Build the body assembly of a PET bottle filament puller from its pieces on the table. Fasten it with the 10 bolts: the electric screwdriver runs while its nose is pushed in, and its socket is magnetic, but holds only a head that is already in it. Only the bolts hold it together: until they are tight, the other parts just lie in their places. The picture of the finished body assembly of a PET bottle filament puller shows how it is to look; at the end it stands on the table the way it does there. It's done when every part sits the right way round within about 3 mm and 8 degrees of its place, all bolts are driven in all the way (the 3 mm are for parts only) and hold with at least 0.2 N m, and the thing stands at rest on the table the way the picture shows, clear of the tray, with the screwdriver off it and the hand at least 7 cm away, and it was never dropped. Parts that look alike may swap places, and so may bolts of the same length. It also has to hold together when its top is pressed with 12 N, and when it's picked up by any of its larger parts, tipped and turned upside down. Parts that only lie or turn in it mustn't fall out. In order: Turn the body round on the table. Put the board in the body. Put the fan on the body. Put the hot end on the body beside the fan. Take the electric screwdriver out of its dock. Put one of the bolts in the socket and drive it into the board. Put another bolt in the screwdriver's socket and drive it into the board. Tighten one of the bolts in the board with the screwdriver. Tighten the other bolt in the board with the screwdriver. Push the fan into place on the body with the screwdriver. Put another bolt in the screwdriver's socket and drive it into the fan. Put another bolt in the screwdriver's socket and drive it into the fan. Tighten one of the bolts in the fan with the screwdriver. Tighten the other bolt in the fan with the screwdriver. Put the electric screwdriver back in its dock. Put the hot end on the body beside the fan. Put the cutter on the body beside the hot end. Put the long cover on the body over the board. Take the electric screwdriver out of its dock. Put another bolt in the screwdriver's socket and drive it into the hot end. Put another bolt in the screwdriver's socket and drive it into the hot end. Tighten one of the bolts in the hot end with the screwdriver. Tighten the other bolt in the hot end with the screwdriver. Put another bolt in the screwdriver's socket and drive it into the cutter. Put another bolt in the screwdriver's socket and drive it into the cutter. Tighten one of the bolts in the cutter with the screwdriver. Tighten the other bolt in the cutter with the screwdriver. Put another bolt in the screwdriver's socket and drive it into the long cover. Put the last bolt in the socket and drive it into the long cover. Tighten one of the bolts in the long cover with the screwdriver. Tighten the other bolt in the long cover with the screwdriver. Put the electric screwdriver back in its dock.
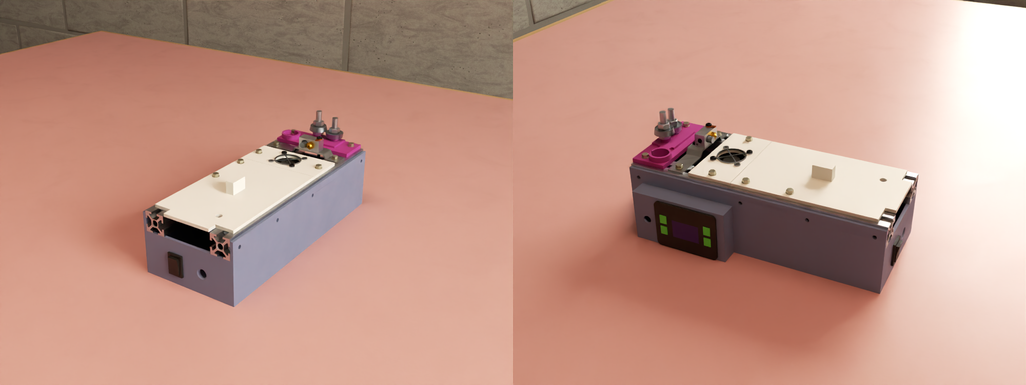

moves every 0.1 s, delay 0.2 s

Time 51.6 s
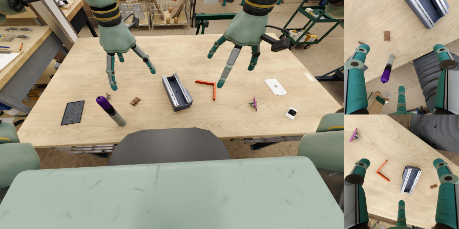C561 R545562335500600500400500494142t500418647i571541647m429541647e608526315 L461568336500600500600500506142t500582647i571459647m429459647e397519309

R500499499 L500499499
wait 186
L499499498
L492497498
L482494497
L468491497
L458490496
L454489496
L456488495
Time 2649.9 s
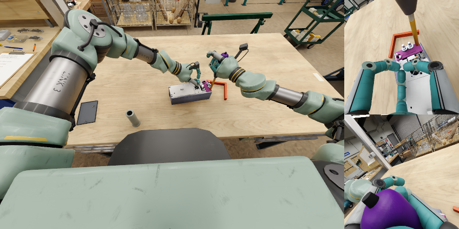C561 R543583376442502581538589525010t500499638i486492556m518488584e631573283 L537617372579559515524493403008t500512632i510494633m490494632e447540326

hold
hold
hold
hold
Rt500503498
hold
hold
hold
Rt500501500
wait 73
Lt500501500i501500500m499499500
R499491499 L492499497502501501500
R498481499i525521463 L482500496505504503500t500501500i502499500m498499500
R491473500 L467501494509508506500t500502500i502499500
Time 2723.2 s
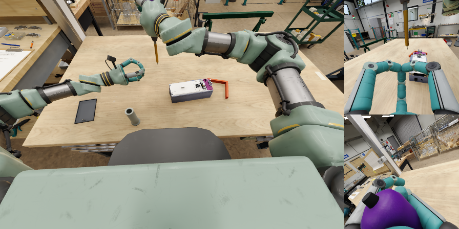C561 R476545382445502584539589524010t500499637i486492556m518488584e576553330 L470593363590504544542460419003t500510632i508495632m491495632e374569284

R548530507 L550518503504509523500
R548531507 L551519502504511524500t500501500
R548531507t500502499 L551521501504511523500
R549530507500499500500 L551519503503512522500
R547528506 L549517504502513520500
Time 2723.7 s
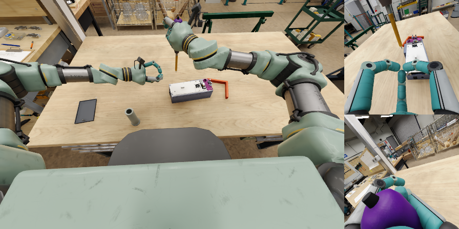C561 R498560385445502584539589523010t500499637i486492556m518488584e598563318 L492602364588535531540481410008t500512632i510494632m489494633e390549306

R542525505 L544515504502513518500
R532521503 L536513503502511515500
R519517501 L525510502501508511500
R508513500 L516506501501505507500
R501507499
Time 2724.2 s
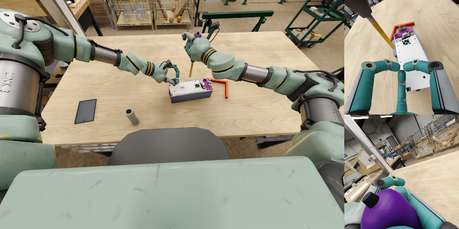C561 R514571387445501583539589524009t500500637i486492556m518488584e609568309 L509610365581556518527492404008t500512632i510494632m489494633e413536318

hold
hold
hold
hold
hold
hold
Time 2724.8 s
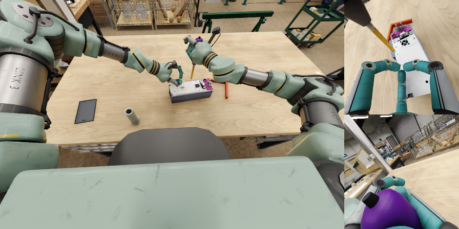C561 R516574388445501583539589524009t500500637i486492556m518488584e611571307 L512612366579559516524493403008t500512632i510494632m489494633e422534320

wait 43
Rt500502500
hold
hold
hold
hold
hold
hold
hold
hold
hold
Rt500502498
hold
hold
hold
hold
hold
hold
hold
hold
Rt500501500
hold
hold
hold
hold
hold
hold
hold
hold
hold
hold
hold
hold
hold
hold
hold
hold
Rt500502499
R499499498
R499501498
R499503497
R498504497
R498503497
R498502498
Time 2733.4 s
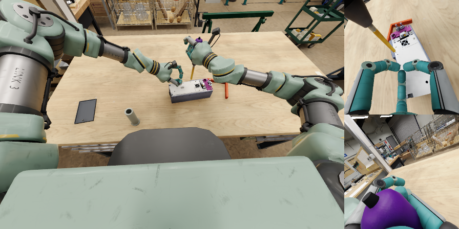C561 R515575387445501583539589524009t500499637i486492556m518488584e611571307 L512612366579559516524493403008t500512632i510494632m489494633e421534320

hold
R499499498
hold
hold
hold
hold
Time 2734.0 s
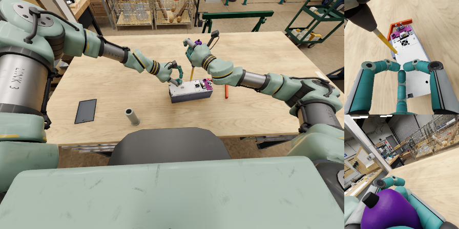C561 R515576387445501583539589524009t500499637i486492556m518488584e611573306 L512612366579559516524493403008t500512632i510494632m489494633e421534320

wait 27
R499498498
R499498497
R499499496
R499500497
R499500498
R499500499
hold
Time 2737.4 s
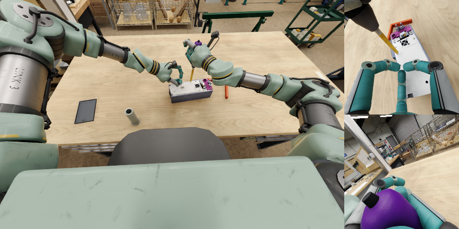C561 R515577386445501583539589524009t500499637i486492556m518488584e611573306 L512612366579559516524493403008t500512632i510494632m489494633e421534320

R499500498
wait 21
Ri526520463
hold
hold
hold
hold
hold
hold
hold
hold
hold
hold
hold
R499498499t500503499
R499497499
hold
R500496498t500502499
R500497498
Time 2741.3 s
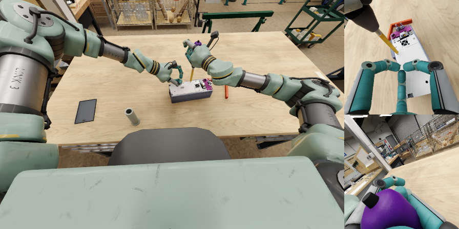C561 R515577386445502583539589524009t500500637i486492556m518488584e611573307 L512612366579559516524493403008t500512632i510494632m489494633e422534320

hold
R499499499
hold
R499500499t500501500
R499500499
